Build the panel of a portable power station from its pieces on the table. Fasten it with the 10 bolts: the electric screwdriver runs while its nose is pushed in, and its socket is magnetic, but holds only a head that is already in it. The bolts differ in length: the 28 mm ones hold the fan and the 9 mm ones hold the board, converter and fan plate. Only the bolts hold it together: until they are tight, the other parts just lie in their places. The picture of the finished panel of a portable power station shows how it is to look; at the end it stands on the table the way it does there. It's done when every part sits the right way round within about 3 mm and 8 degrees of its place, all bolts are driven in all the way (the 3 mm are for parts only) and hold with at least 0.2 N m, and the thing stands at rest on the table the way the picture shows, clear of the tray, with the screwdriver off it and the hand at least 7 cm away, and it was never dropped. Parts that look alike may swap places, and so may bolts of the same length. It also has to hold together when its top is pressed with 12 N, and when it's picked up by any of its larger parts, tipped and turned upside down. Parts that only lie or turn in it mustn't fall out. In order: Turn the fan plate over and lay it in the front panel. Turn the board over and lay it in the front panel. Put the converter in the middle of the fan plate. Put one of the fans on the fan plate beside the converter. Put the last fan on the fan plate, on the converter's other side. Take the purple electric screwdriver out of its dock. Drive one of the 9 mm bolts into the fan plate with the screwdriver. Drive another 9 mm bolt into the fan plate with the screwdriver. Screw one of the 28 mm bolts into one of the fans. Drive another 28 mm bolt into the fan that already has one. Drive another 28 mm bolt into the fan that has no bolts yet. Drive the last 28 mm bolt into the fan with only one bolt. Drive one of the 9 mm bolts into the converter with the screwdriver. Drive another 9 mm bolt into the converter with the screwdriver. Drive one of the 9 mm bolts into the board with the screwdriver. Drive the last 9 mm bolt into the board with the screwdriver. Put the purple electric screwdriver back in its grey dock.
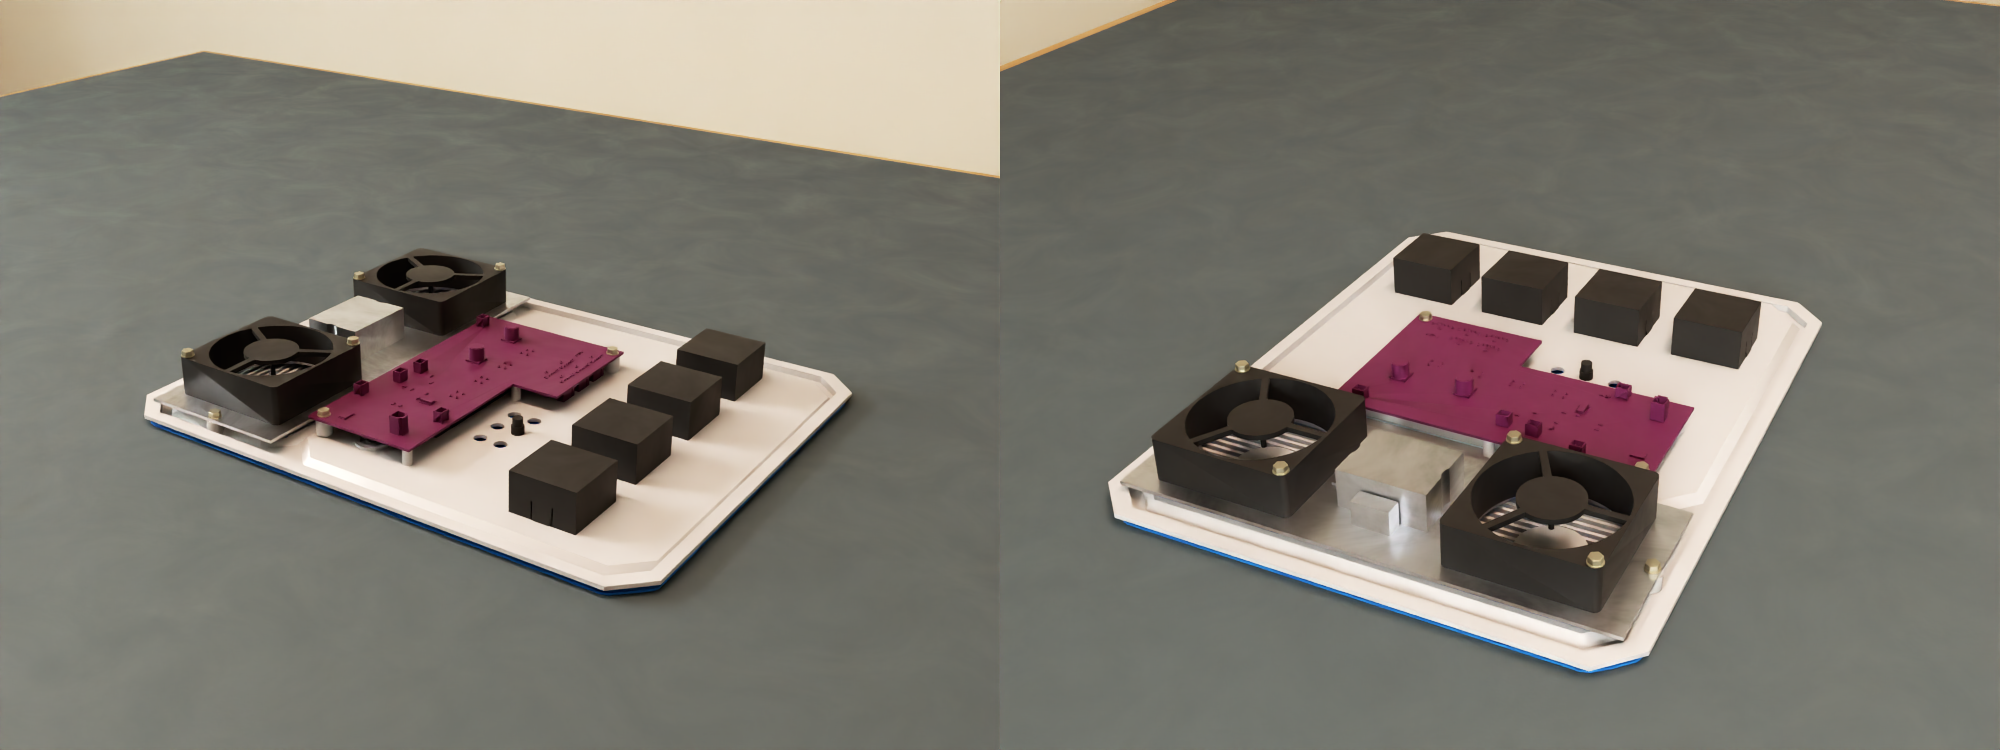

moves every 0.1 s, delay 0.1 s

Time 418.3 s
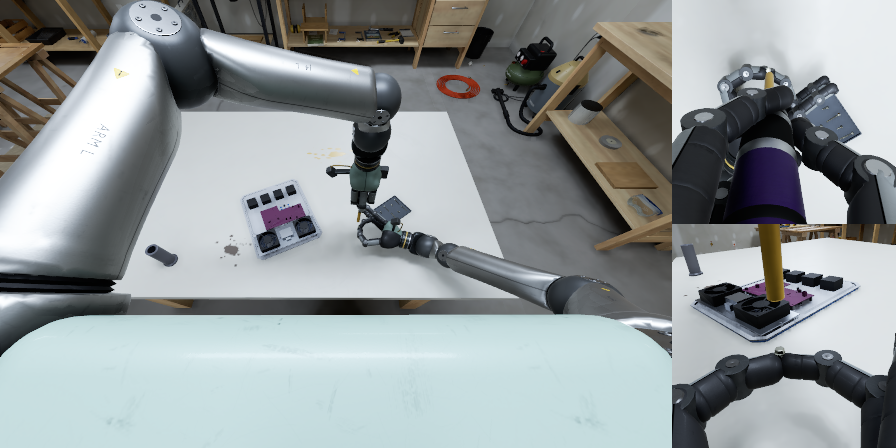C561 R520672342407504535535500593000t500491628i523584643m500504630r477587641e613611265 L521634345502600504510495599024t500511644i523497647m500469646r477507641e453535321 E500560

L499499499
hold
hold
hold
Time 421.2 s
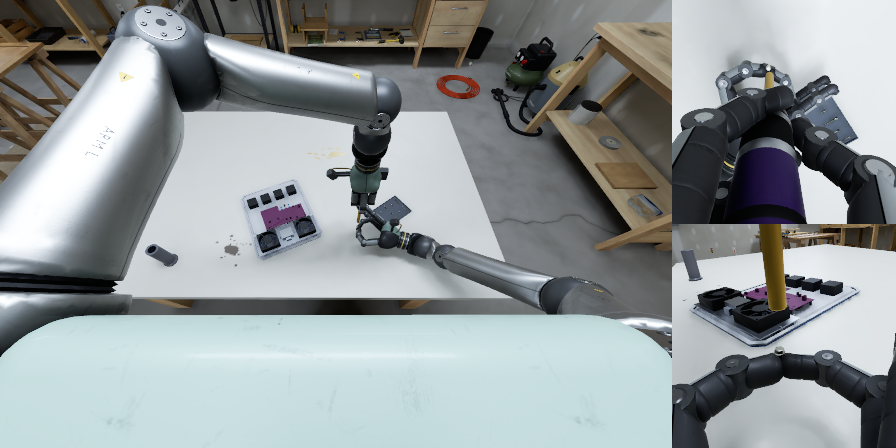C561 R520672342407504536536500593000t500491628i523584643m500504630r477587641e613611265 L521635345502600505502495600024t500511644i523497647m500469646r477507641e454536321 E500560

L497503498500480500500
L496504498500478500500e501507501
L497505498500478500500e503502500
L497505498500478500500e505498499
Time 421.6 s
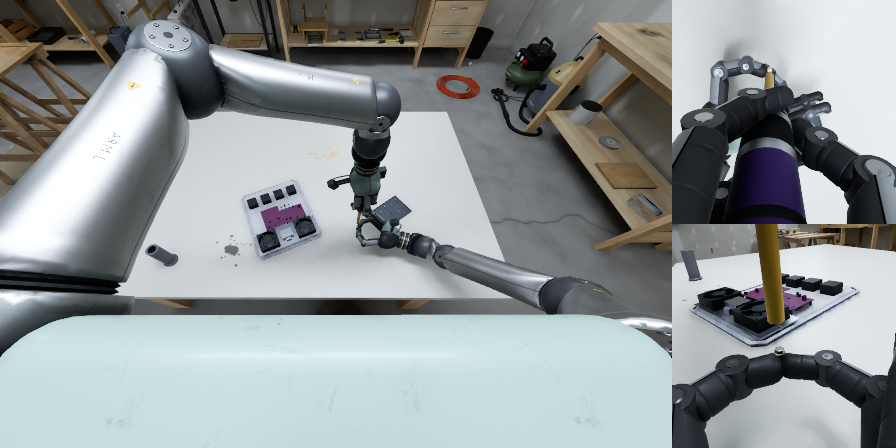C561 R520673342407504536536500593000t500491628i523584643m500504630r477587641e613611265 L520638344500600506471495595024t500511644i523497647m500469646r477507641e454539321 E500560

L497504497500478500500
L498502497500480500500
L498503498500486500500
R499498499 L498504498500493500500
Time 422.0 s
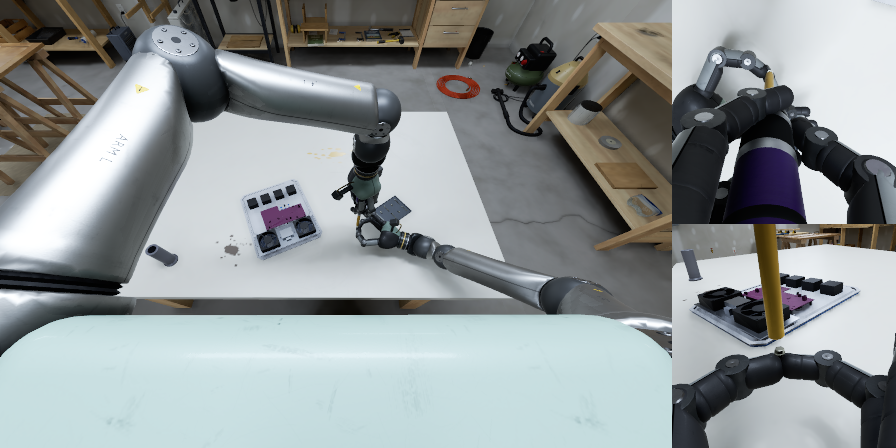C561 R520673342407504536536500593000t500491628i523584643m500504630r477587641e613611265 L519640344498600505445495583024t500511644i523497647m500469646r477507641e455540321 E500560

L499504499
L499502500
L499500499
L498499497
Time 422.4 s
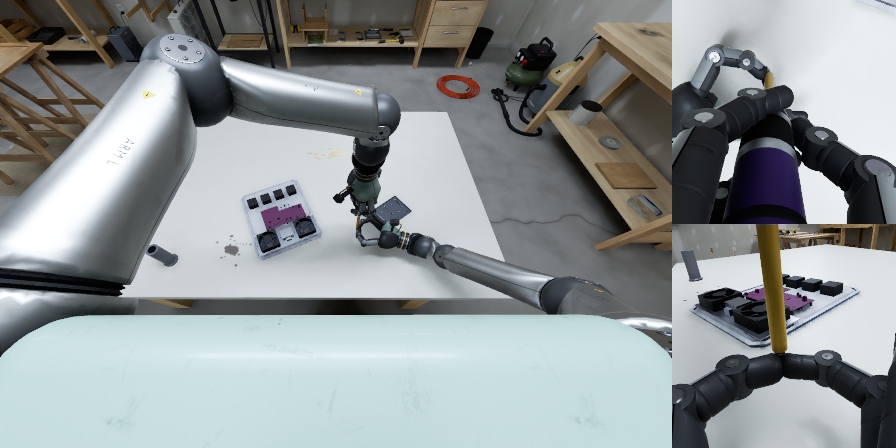C561 R520672342407504536536500593000t500491628i523584643m500504630r477587641e613611265 L519642344498600505443494582024t500511644i523497647m500469646r477507641e455541321 E500560

L499499497
L500499499
L500499499500503499500
L499499499500508499500
